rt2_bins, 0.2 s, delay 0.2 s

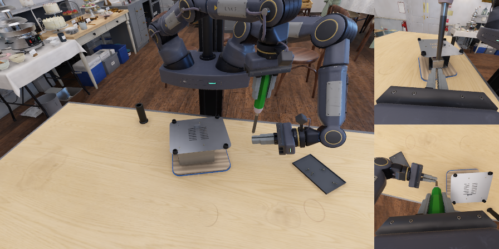R 477 259 327, 0 0 -100, 36 -93 1, 27. L 476 269 131, 0 -96 -26, -100 0 0, 4. Camera 1000 199 657, -71 -25 -66, -26 96 -8

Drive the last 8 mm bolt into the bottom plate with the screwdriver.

0 128 124 128 128 128 128 255 128 131 129 128 127 128 234
